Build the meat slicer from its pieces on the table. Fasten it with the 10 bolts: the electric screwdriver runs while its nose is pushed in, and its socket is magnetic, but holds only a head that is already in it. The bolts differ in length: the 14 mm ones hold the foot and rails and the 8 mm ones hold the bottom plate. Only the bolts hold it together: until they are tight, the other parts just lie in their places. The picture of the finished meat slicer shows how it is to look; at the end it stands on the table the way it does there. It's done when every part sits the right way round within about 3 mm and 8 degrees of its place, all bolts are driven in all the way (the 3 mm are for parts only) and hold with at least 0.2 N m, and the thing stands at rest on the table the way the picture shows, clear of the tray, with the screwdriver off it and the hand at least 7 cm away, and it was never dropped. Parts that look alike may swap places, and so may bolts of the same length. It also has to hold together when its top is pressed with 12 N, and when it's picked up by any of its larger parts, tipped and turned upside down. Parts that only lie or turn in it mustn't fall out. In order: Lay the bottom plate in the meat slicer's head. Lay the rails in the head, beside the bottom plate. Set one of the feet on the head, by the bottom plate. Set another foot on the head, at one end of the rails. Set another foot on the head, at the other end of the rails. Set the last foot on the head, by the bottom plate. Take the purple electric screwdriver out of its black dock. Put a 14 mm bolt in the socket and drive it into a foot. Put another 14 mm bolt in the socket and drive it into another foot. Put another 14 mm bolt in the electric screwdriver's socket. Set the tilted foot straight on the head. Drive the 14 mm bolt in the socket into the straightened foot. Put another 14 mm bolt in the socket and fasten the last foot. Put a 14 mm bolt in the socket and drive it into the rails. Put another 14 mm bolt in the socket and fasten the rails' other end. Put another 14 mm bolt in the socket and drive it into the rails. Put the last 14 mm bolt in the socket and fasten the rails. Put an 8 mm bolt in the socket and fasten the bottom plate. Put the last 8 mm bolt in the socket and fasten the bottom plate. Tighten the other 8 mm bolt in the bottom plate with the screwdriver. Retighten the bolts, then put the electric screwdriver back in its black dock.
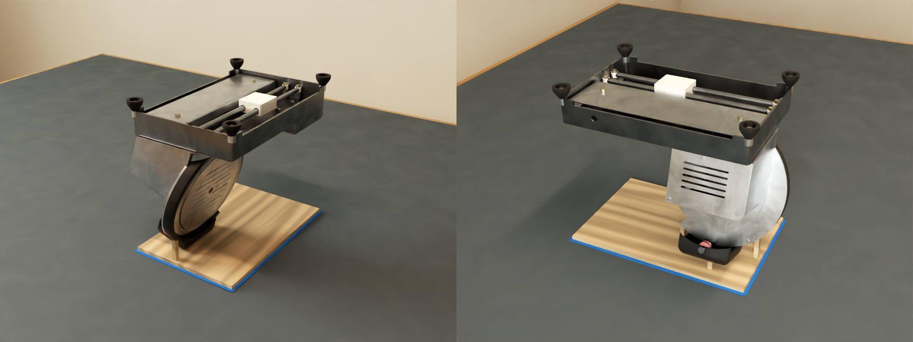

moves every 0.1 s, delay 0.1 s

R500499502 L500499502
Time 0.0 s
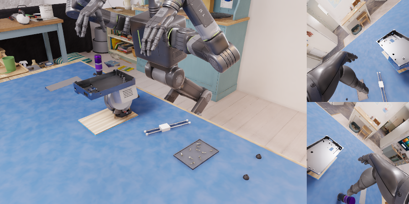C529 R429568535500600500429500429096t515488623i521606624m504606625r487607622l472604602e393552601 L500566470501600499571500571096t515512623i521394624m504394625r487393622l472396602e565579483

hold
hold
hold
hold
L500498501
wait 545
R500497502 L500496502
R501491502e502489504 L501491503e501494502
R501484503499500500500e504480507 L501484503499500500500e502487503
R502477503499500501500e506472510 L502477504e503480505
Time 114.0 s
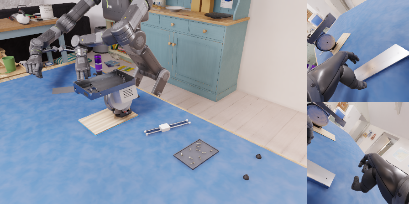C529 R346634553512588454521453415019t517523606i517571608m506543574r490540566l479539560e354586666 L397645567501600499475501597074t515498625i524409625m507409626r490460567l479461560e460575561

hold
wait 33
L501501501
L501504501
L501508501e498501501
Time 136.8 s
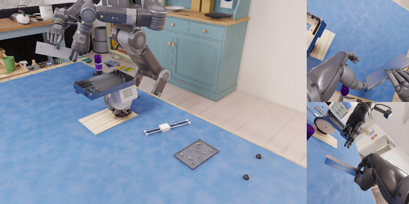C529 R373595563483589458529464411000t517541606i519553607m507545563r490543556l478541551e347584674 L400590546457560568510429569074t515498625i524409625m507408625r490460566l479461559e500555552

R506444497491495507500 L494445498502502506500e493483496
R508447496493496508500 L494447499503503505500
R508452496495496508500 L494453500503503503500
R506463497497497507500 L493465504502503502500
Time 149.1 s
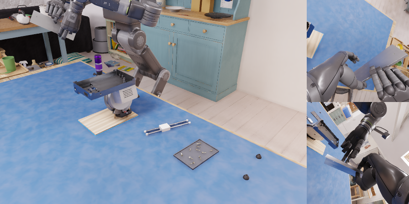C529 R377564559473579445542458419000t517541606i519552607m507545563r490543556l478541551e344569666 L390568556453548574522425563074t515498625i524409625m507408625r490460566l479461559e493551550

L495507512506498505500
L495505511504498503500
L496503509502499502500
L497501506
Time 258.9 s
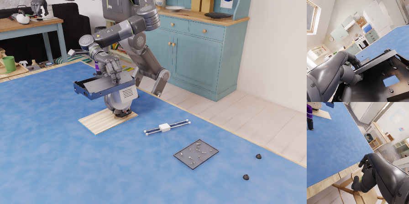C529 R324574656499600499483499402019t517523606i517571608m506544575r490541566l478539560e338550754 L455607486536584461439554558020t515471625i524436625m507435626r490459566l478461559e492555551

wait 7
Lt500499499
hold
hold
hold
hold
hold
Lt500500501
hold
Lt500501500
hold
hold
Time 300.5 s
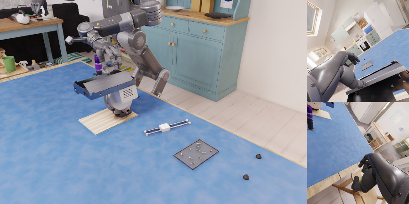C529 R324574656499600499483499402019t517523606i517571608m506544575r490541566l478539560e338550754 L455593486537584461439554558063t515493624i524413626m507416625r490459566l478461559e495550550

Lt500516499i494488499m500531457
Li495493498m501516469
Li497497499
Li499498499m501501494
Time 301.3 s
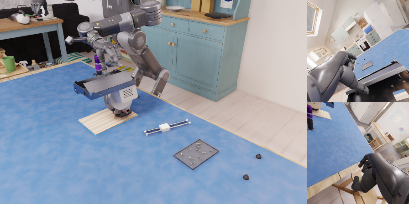C529 R324574656499600499483499402019t517523606i517571608m506544575r490541566l478539560e338550754 L455593486537584461439554558071t515512623i515395624m506457574r490459566l478461559e495550550

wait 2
Le502512502
Le503521504
Le502524505
Le501522505
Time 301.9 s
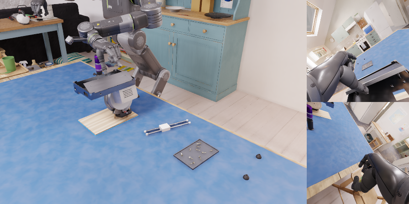C529 R324574656499600499483499402019t517523606i517571608m506544575r490541566l478539560e338550754 L455593486537584461439554558071t515512623i515394624m506457574r490459566l478461559e495554551

Le500523506
Le499524506
Le498523507
Le497524508
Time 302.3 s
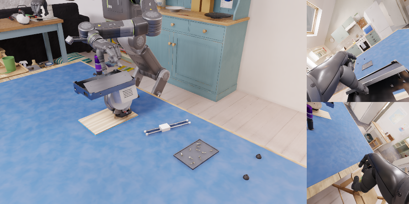C529 R324574656499600499483499402019t517523606i517571608m506544575r490541566l478539560e338549754 L455593486537584461439554558071t515512623i515394624m506457574r490459566l478461559e495563553

Le495523509
Le494524509
Le493524510
Le491525511
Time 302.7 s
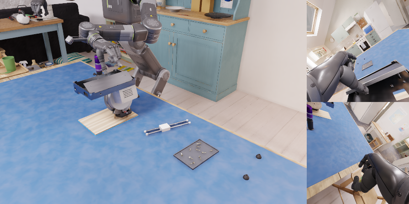C529 R324574656499600499483499402019t517523606i517571608m506544575r490541566l478539560e338549754 L455593486537584461439553558071t515512623i515394624m506457574r490459566l478461559e493573556

Le490524512
Le490521511
hold
hold
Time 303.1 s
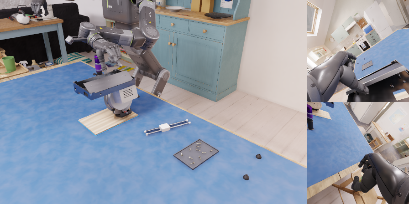C529 R324574656499600499483499402019t517523606i517571608m506544575r490541566l478539560e338549754 L455593486537585461439553558071t515512623i515394624m506457574r490459566l478461559e489582561

hold
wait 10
Lt500491502i500510502
L499500501499500499500t500485502i500516502
L497501503498500498500t500485499i500516496
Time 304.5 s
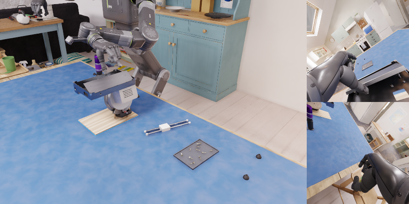C529 R324574656499600499483499402019t517523606i517571608m506544575r490541566l478539560e338549754 L455593486537584461439554558069t515510623i515397624m506457574r490459566l478461559e489583561

L494503504497501496500t500488495i500512491
L492504505496501495500t500490488i500511484
L489506506494501493500t501489484i501511487
L488507507493501493500t501490487i501510492
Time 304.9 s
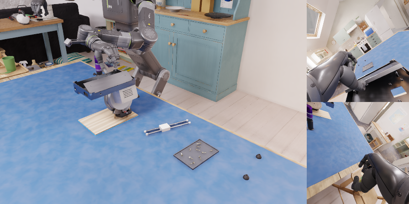C529 R324574656499600499483499402019t517523606i517571608m506544575r490541566l478539560e338549754 L453594487540581457442559556039t515492619i515418616m506457574r490459566l478461559e488584562

L488508508493502492500t501489493i501505498
L489507508494502492500t500495497i500502498
L490506507494501493500t501490497i502509496m501500497r500500498l501499498
L491504506495501495500t501486495i502514494r500500497e491508506
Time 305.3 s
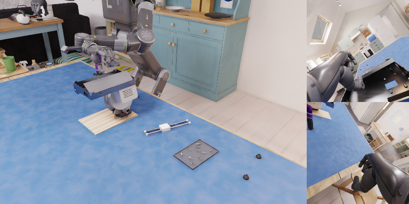C529 R324574656499600499483499402019t517523606i517571608m506544575r490541566l478539560e338549754 L449597490548572449450570552022t516479607i516427608m506457574r490459566l478461559e485586563

L494503504496501496500t501485496i502514495m500500497l501499497
L497502503t500504502i499495503m500500499r501500500l500501500e494507506
L500500501499500499500i498490505m500500502r500500502l500500502
Ll500501502
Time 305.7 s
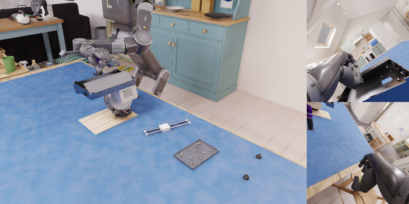C529 R324574656500600499483499402019t517523606i517571608m506544575r490541566l478539560e338549754 L446598492551566445455575548003t517467603i519439603m506457571r490459563l479460557e482589565

Lm500500503r500500502l500500502
hold
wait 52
L501501499
L503503497e498505503
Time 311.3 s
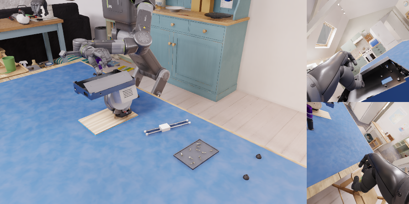C529 R324574656499600499483499402019t517523606i517571608m506544575r490541566l478539560e338549754 L446598492551566445455575548018t517476606i517430607m506457574r490459566l479461560e482589566

L505506494
L508508493e500507505
L509509491
L509510491
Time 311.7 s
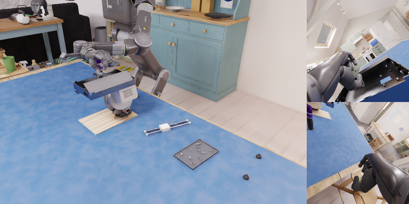C529 R324574656500600499483499402019t517523606i517571608m506544575r490541566l478539560e338549754 L447601490551566445455575548018t517476606i517430607m506457574r490459566l479461560e481591567

L508510491
L508508493
L506506495
L505504496
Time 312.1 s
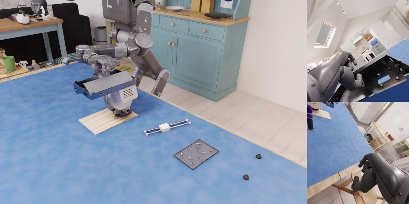C529 R324574656499600499483499402019t517523606i517571608m506544575r490541566l478539560e338549754 L450605486551566445455575548018t517476606i517430607m506457574r490459566l479461560e482592568

L503503497
L502501498
hold
hold
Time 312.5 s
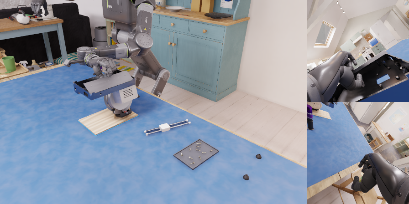C529 R324574656499600499483499402019t517523606i517571608m506544575r490541566l478539560e338549754 L451606485551566445455576548018t517476606i517430607m506457574r490459566l479461560e482592568

Lt501495500i501505500
hold
Lt500496500i500505500
Lt500498500i500505500
Li501505500
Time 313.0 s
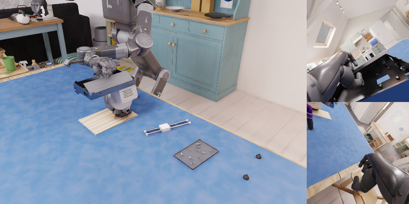C529 R324574656499600499483499402019t517523606i517571608m506544575r490541566l478539560e338549754 L451606485551566445455575548011t518472606i518434607m506457574r490459566l479461560e482592568

Lt500498500i501505500
Lt500497500i501505500
Lt500496500i500505500
Lt500496500i500505500
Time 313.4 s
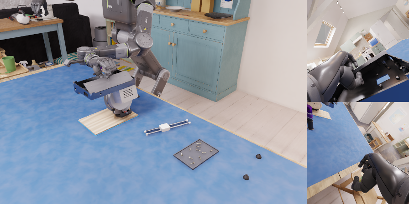C529 R324574656499600499483499402019t517523606i517571608m506544575r490541566l478539560e338549754 L451606485551566445455575548006t517470606i519440608m506457574r490459566l479461560e482592568

Lt500496500i500505500
Lt500497500i501505500
Lt500497500i500501500
Lt500497500
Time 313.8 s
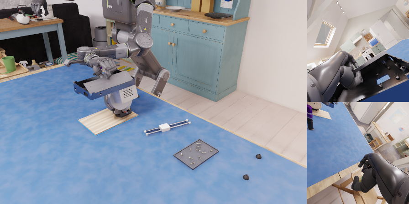C529 R324574656499600499483499402019t517523606i517571608m506544575r490541566l478539560e338549754 L451606485551566445455576548000t517465607i519445608m506457574r490459566l479461560e482592568

L501501500t500496500
hold
Lt500495500
Lt500495499
Lt501497498i501504498
Lt501493494i502509495m500500497r500500497l500500498
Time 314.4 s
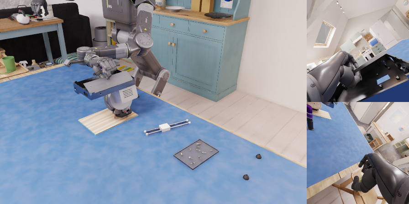C529 R324574656499600499483499402019t517523606i517571608m506544575r490541566l478539560e338549754 L451606485551566445455575548000t517459607i519445608m506456574r490459566l479461560e483592568

Lt502489491i503513491
Lt501488492i502513492m500500497r500500497l501500497
Li502513492m500500497r500500497
Lm500500497l501500497
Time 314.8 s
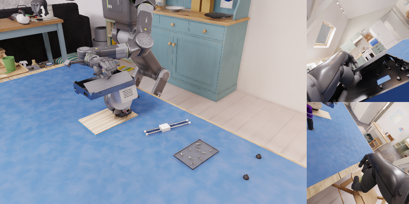C529 R324574656499600499483499402019t517523606i517571608m506544575r490541566l478539560e338549754 L452606485552565445455576548000t518458606i519446607m507456571r490460563l479461557e483592568

Lm500500497r500500497
Lm500500497r500500497l500500498
Lm500500497l500500498
Lm500500497r500499497l500500498
